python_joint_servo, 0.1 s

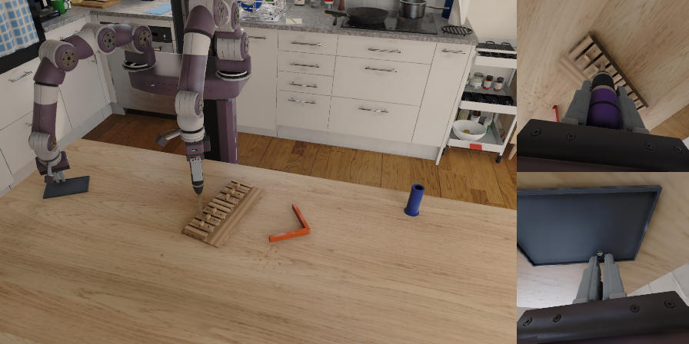R joints 16 77 5 74 -29 42 150, 433 -374 21, -31 -25 -92, 62 -78 0, 9. L joints 2 39 20 83 0 38 114, 511 202 192, 0 0 -100, -90 -43 0, 35. Torso joints 770. Base. Camera 1396 602 876, -79 -19 -58, -23 97 0
right.servo_j([0.282, 1.337, 0.081, 1.299, -0.513, 0.741, 2.625])
right.gripper.move(0.009)
left.servo_j([0.029, 0.685, 0.342, 1.450, -0.002, 0.664, 1.986])
left.gripper.move(0.035)
torso.move(0.770)
base.move(0.000, 0.000, 0.000)

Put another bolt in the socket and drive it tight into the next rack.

right.servo_j([0.281, 1.340, 0.083, 1.297, -0.515, 0.737, 2.627])
left.gripper.move(0.026)
